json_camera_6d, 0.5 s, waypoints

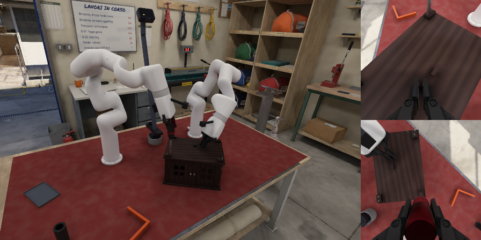R -43 24 912, 26 90 35, -21 41 -89, 36. L 130 125 1064, -54 84 2, -55 -37 74, 8. Camera 762, 5 -90 -42
{"right": {"position": [-0.043, 0.024, 0.912], "rotation": [0.941, -0.162, -0.296, -0.210, 0.406, -0.889], "gripper": 0.036}, "left": {"position": [0.130, 0.125, 1.064], "rotation": [-0.636, -0.388, -0.667, -0.552, -0.375, 0.745], "gripper": 0.008}}

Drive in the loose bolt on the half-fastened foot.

{"right": {"position": [-0.043, 0.023, 0.912], "rotation": [0.941, -0.162, -0.296, -0.210, 0.406, -0.889], "gripper": 0.027}, "left": {"position": [0.130, 0.125, 1.064], "rotation": [-0.636, -0.388, -0.667, -0.552, -0.375, 0.745], "gripper": 0.009}}
